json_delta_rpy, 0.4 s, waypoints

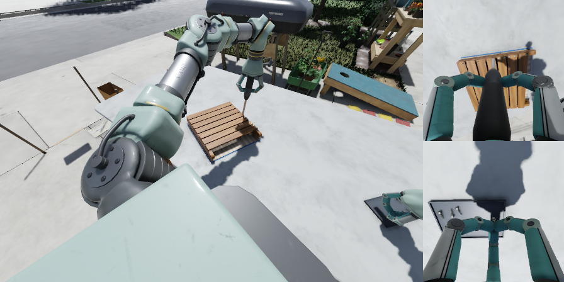R 646 -259 791, 0 0 -100, -52 86 0, 0, tips 0 -7 132, 7 4 132, -7 4 133. L 622 431 969, 1 0 -100, 18 -98 0, 27, tips 0 22 132, 19 -13 133, -18 -10 132. Base. Head 50 50. Camera 76 60 1351, 40 49 -77, 77 -64 0

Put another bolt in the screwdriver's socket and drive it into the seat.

{"right": {"position": {"x": 0.0, "y": 0.0, "z": 0.1}, "thumb": {"thumb_x": 0.0, "thumb_y": 2.0, "thumb_z": -1.0}, "index": {"index_x": -5.9, "index_y": -3.0, "index_z": -5.0}, "middle": {"middle_x": 4.9, "middle_y": -3.0, "middle_z": -3.3}}, "left": {"position": {"x": -0.1, "y": -0.1, "z": 0.6}, "rotation": {"roll": 0.0, "pitch": 0.1, "yaw": 0.0}, "grip": 0.09, "thumb": {"thumb_x": 1.0, "thumb_y": -16.0, "thumb_z": -11.0}, "index": {"index_x": -20.0, "index_y": 16.0, "index_z": -17.0}, "middle": {"middle_x": 15.0, "middle_y": 9.0, "middle_z": -10.1}}, "base": {"forward": -0.1, "left": 0.0, "turn_left": 0.0}, "head": {"pan": -0.1, "tilt": 0.0}}
